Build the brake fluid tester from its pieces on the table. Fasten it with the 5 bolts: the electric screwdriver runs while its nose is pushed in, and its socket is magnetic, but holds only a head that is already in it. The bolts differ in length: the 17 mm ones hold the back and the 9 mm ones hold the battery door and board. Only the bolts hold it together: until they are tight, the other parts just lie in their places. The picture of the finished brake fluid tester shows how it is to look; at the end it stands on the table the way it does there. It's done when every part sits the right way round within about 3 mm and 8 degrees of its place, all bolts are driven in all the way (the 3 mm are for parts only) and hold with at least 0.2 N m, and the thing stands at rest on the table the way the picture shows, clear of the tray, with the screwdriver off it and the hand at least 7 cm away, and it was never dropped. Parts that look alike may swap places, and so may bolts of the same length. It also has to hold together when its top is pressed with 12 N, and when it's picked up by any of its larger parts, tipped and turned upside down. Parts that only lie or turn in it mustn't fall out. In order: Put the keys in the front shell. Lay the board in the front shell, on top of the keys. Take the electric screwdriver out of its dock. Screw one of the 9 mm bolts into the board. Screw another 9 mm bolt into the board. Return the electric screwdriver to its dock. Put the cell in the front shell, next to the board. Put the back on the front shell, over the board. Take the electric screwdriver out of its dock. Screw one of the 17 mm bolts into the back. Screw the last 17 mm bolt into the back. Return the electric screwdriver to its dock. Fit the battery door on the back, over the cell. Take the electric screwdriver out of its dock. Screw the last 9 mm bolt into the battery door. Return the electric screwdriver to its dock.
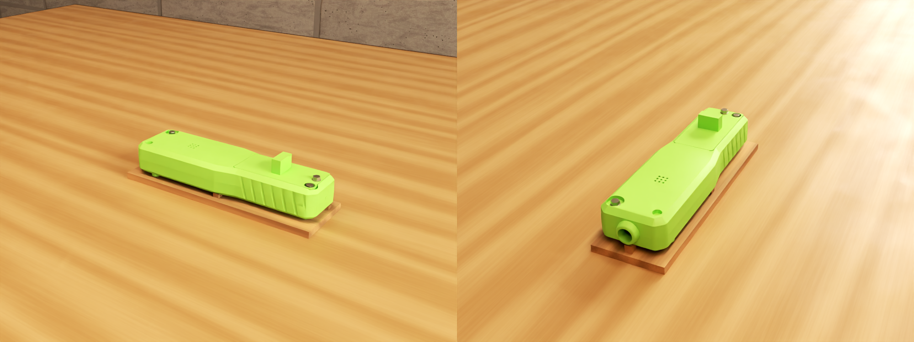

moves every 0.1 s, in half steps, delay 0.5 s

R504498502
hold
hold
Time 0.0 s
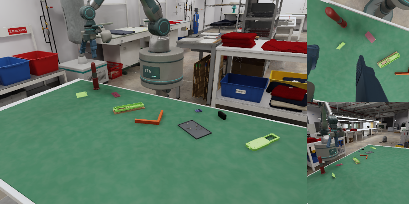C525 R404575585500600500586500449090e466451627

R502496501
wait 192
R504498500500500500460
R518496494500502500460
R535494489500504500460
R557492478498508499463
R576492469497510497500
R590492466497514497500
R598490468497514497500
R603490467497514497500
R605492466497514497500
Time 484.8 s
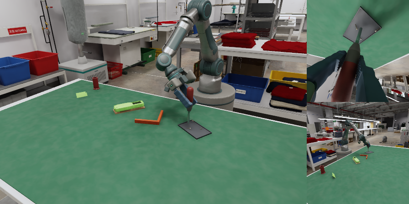C525 R547612484556571457561500580031e562510568

R504502491
R505504493
R504504495
R503502497
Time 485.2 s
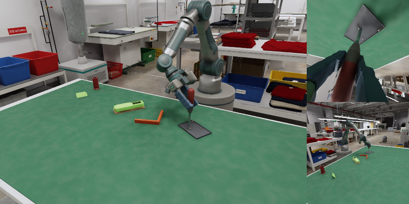C525 R547613482556571457561500580031e561511566

R503502497
R503500499
R504500500
hold
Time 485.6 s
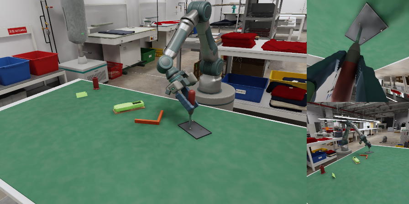C525 R548614480556571457560501580031e561511565

R504500500
R503500499
R502500501
R501496503
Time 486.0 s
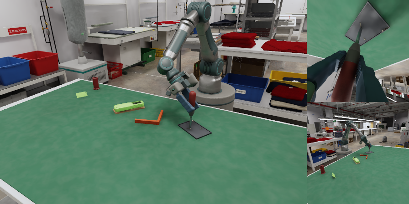C525 R548615479556571457560501580031e561512564

R501496503
hold
hold
hold
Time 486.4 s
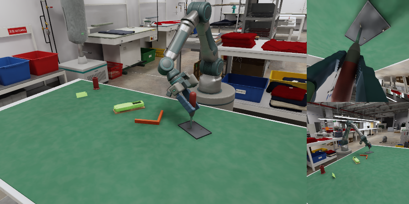C525 R549616479556571457560501580031e561512564

hold
hold
hold
hold
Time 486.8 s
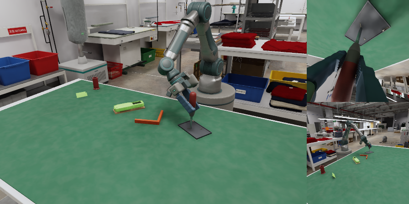C525 R549616479556571457560501580031e561512564

hold
R501500503
R496502505500502500500
R487502514500506500500
R479502524500508500500
R474500530500510500500
R472500530502512501500
R473500528502510501500
R478500521502506501500
R484500513
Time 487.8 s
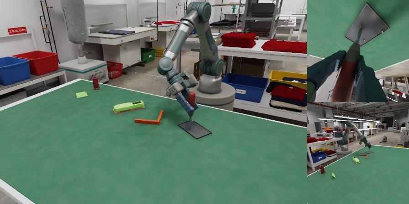C525 R547616481555571455562502578031e560511566

R489500506500502500500
hold
hold
hold
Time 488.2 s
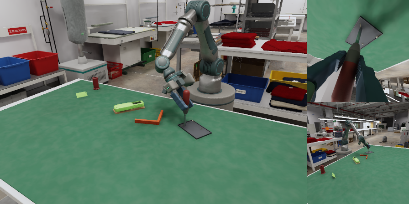C525 R541616486552571452567502574031e559510569

R502500501502500501500
hold
hold
R501500503
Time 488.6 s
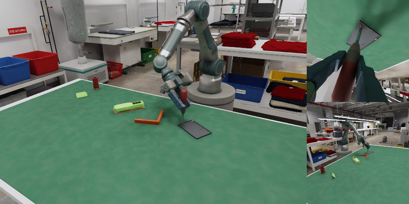C525 R539616487551570451568502573031e559510569

hold
R501498503
R504492500502500501500
R505486498506496502500
R508486490513490505500
R512494488522484509500
R516502483526480511500
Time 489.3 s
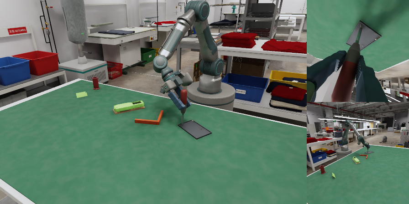C525 R539616487551571451568501574031e559510569

R518504484527478514500
R520504484526476515500
R521504485528476516500
R521506487525474517500
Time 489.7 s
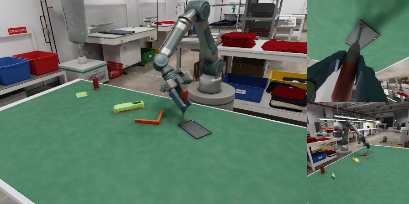C525 R541615485552576461563496577031e560511567

R519508491525474517500
R522510494523474516500
R523512497523474518500
R522514499522472520500
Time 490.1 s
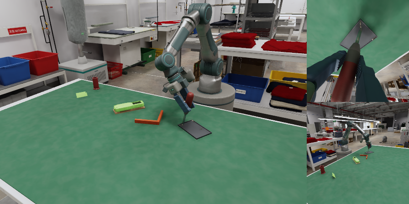C525 R544616482548587486551486585031e562514558

R521512502522472520500
R523512503522472520500
R524514506520472519500
R525516508517472520500
